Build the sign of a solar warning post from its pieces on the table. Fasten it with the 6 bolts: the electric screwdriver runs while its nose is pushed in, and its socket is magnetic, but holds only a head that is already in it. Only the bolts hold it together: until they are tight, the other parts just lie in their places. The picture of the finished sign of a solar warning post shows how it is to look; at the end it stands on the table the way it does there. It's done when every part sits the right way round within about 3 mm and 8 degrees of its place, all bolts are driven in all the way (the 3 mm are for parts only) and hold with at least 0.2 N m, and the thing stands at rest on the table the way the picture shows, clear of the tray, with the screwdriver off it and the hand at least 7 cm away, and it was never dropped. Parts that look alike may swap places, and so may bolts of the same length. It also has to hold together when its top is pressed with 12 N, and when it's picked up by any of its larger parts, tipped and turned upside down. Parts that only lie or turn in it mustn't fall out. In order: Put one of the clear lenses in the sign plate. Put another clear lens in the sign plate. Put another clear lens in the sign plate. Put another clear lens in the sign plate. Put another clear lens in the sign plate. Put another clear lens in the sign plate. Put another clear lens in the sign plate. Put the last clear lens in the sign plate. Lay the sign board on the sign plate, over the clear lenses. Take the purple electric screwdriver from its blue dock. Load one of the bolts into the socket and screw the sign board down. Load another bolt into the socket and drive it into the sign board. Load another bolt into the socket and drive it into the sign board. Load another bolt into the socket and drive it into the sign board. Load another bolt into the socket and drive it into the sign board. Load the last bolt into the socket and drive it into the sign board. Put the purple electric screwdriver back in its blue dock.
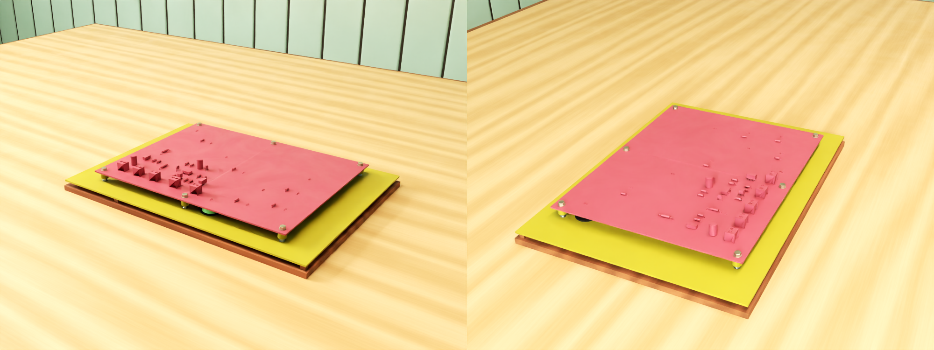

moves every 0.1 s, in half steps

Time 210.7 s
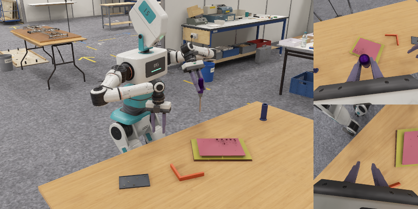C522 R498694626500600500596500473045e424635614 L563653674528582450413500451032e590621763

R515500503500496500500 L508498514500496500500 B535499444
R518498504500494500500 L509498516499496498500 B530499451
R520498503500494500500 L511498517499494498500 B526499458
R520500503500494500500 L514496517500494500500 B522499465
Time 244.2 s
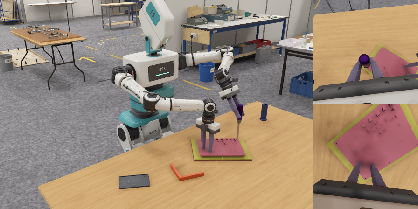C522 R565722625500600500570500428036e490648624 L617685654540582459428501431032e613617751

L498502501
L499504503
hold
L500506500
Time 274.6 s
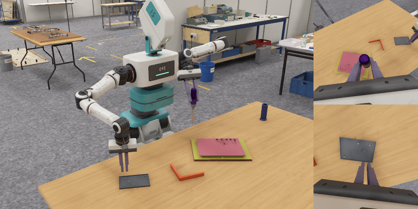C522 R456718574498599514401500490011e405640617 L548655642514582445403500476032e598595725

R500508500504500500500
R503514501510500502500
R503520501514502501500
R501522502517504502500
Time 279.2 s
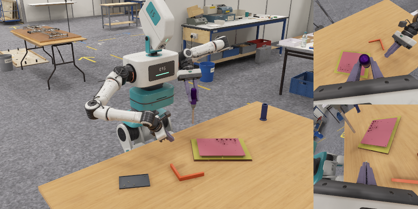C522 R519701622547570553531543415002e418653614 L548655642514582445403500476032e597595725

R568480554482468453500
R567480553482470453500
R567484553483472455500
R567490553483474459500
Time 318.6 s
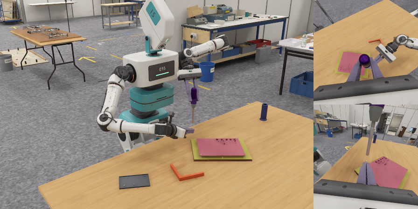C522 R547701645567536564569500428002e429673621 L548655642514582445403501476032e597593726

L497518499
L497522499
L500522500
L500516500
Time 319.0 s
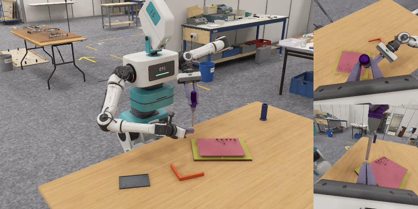C522 R547701645567536564569500428002e429673621 L548660642514582445403501476032e597595725

L500510500
L500506500
L500504500
L500502500
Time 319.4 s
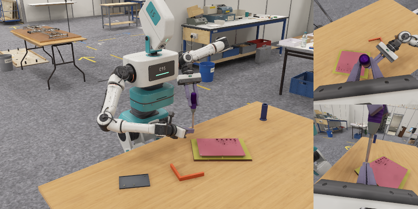C522 R547701644567536564569500428002e429673621 L548662642514582445403501476032e597596724

L501500497
R500498500 L502500499
L502500504
L500500504
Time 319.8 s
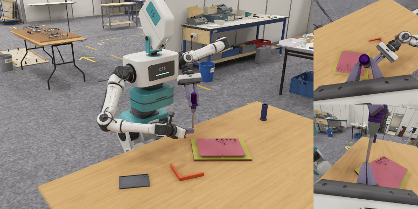C522 R547701645567537564569500428002e429673621 L548662642514582445403500476032e598596724

L497500504
L496500502
L496502500
L496502497
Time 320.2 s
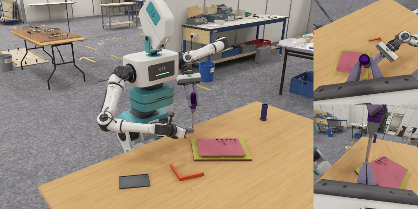C522 R547701644567537564569500428002e429673621 L547662642514582445403501476032e597596724

hold
L502500499
L503500501
hold
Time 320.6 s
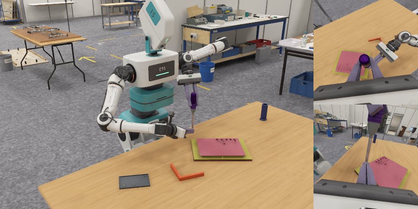C522 R547701644567537564569500428002e429673621 L548662642514582445403500476032e597596724

L501502502
hold
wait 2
L500500500500490500500
L503500501500456500500
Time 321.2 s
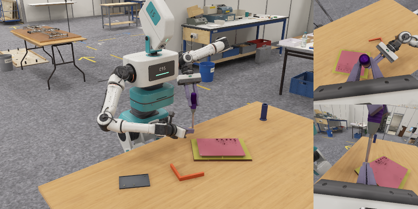C522 R547701645567537564569500428002e429673621 L548662642515582445404500473032e597596723

L505500502500424500500
L505500504500412500500e413466426
L506500508500410500500
L506500508500410500500
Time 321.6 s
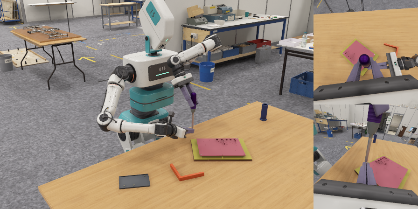C522 R547701645567537564569500428002e429673621 L549662643545582466439501421032e579589708

L504502507499418498500
L503500505497442499500
hold
L501500497498532501500
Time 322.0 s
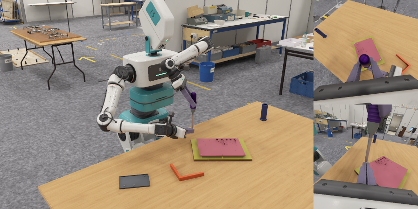C522 R547701644567536564569500428002e429673621 L550662644556582488478500402032e568590700

L497502490500578500500
L494500492500598500500
L492500493501600502500
L490502494503598501500e594526581
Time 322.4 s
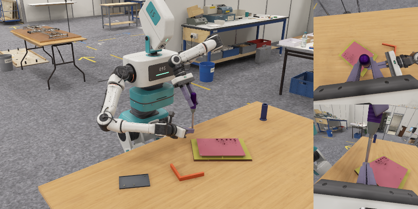C522 R547701645567537564569500428002e429673621 L548662642535582455421500439032e586591713

L491502496502588499500
L495500498500552500500
L497498499
L497498499
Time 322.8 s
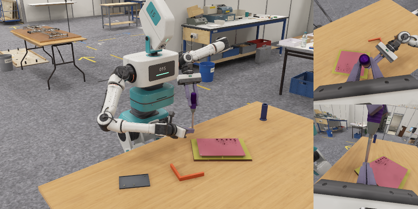C522 R547701645567537564569500428002e429673621 L547662642513582445403500476032e597596724

hold
hold
hold
hold
L500498500
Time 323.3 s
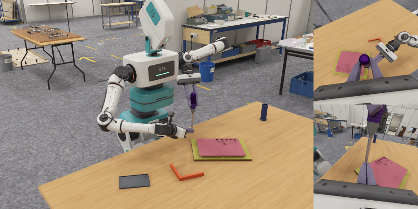C522 R547701644567536564569500428002e429673621 L547661642514582445403500476032e597596724

L500496500
hold
R498502501 L500496500
hold
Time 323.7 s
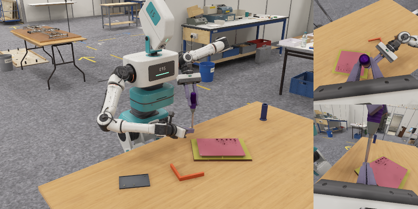C522 R547701645567536564569500428002e429673621 L547661642514582445403500476032e597596724

R500500500
hold
L500500500
L502502499
L504504498
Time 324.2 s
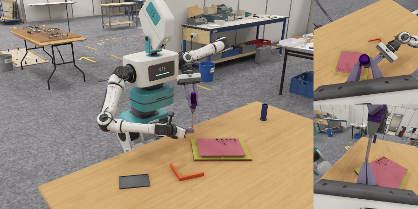C522 R547701645567536564569500428002e429673621 L547661642514582445403500476032e597596724

L503502501
L500502504
hold
L496500502
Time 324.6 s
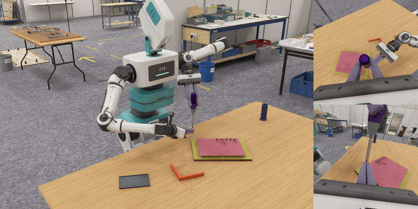C522 R547701645567537564569500428002e429673621 L548662642514582444403500476032e598596724

L496500500
L495500498
L497500495
L498502496500510500500
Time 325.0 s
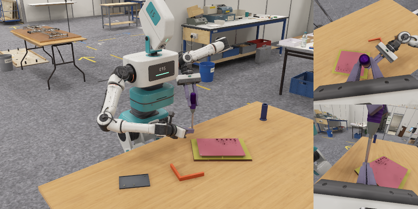C522 R547701644567537564569500428002e429673621 L547662641514582445403500476032e597596723

L497502499500536500500
L497500504500554500500
L497500504500558500500
L496502502499544498500e523524531
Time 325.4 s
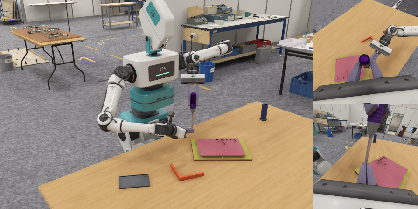C522 R547701645567537564569500428002e429673621 L546662642494582444401500511032e604603732

L497502499499514498500
L502500499500478500500
L504500500500444500500
L507502501502422499500
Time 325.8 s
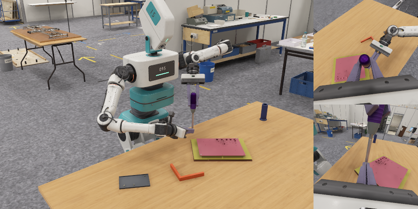C522 R547701645567537564569500428002e429673621 L547662641502582443400500497032e602600729

L510502502502410499500
L511500503500402500500e409452415
L510500506500400500500
L506500508498406501500
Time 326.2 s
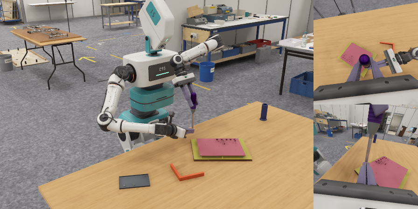C522 R547701645567537564569500428002e429673621 L549662642540582460428501431032e583590711

L504502507498436501500
hold
L499502498498536501500
L494502492500586500500
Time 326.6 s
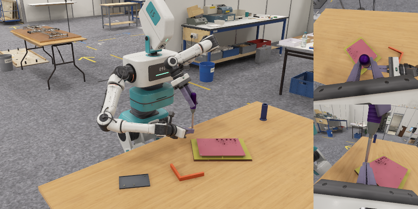C522 R547701644567537564569500428002e429673621 L549662643546582466440500420032e579589707

L492500493501606502500e603522586
L491500496501600502500
L493498499500562500500
L497498499
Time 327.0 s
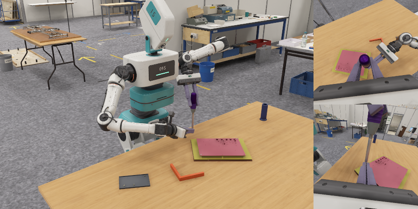C522 R547701645567536564569500428002e429673621 L548662642514582445403500475032e597595724

hold
hold
L500498500
hold
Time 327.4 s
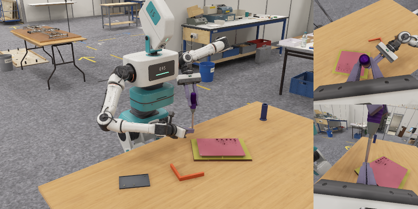C522 R547701645567536564569500428002e429673621 L547662642514582445403500476032e597595724

hold
L500498500
L500496500
hold
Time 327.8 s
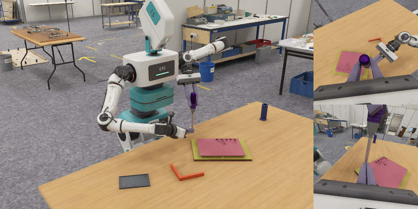C522 R547701645567536564569500428002e429673621 L547661642514582445403500476032e597595724

hold
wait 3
L500498500
L500490500500502500500
L500478500
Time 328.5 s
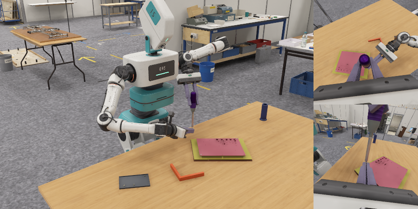C522 R547701645567536564569500428002e429673621 L547660641514582445403500476032e597595724

L500476500500510500500
L498484501500520500500
L500488500498526501500
L498488501500530500500
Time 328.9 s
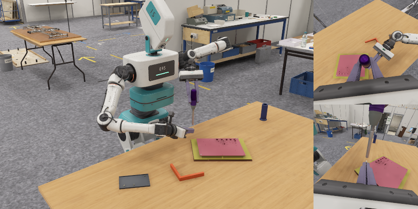C522 R547701645567536564569500428002e429673621 L547656642504582443400500492032e600596728

L498490501500528500500
L498492501500520500500
L499494503500510500500
hold
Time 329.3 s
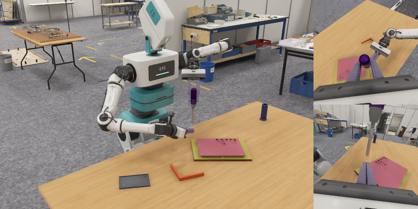C522 R547701645567536564569500428002e429673621 L547655642497582443400500505032e603599732

hold
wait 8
L500506500
L502516499
L502520499
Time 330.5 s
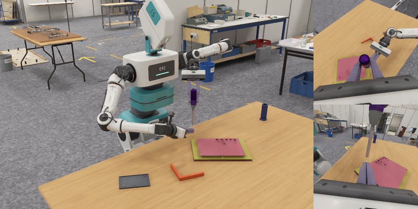C522 R547701645567536564569500428002e429673621 L547657642497582443400500505032e603600731

L501520502
L502516504
L501510502
L500506500
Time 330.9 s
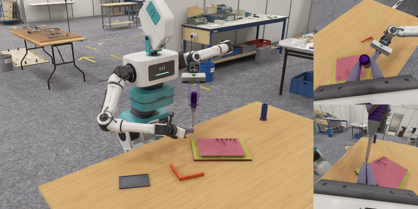C522 R547701645567536564569500428002e429673621 L547661642497582443400500505032e604602731

L500504500
L499502498
L501500497
hold
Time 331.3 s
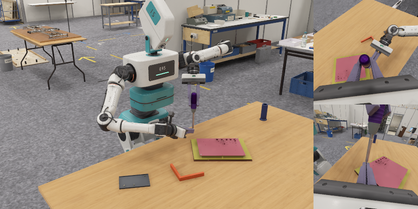C522 R547701645567536564569500428002e429673621 L547662641497582443400500505032e604602731

L501500502
L500500504
L497500504
L495500503
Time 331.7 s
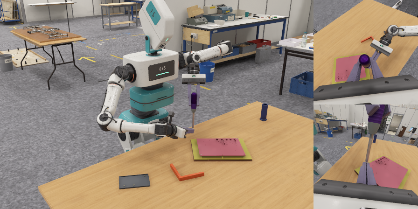C522 R547701645567537564569500428002e429673621 L547662642497582443400500505032e604602731

Le495492498
L497500499
L498500496
L499500498
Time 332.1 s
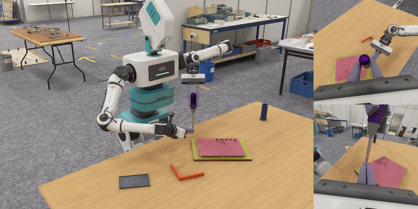C522 R547701644567536564569500428002e429673621 L547662641498582443400501505032e603601731

hold
L499500503
hold
hold
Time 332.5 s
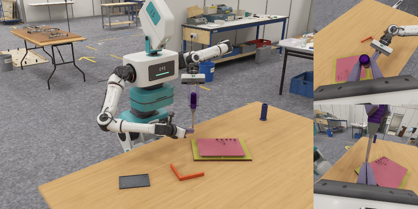C522 R547701645567536564569500428002e429673621 L547662642498582443400501505032e604601731

hold
hold
L500500500500496500500
L503500501500466500500
L507498501501430502500
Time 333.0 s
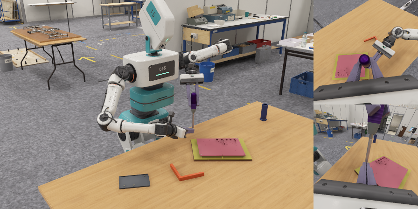C522 R547701645567536565569500428002e429673621 L548662642508582444401501486032e602599728

L508498502500412500500
L509498504500410500500
L510498506499410503500e414468428
L508500507498412501500
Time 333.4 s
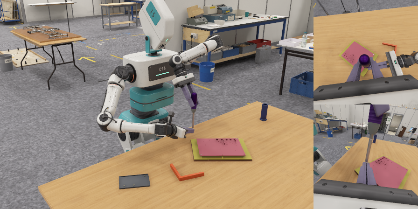C522 R547701645567536564569500428002e429673621 L550662643542582462433500426032e584591712

L504498507500434500500
L502498504500466500500
L499500498499522503500
L494500494501574502500
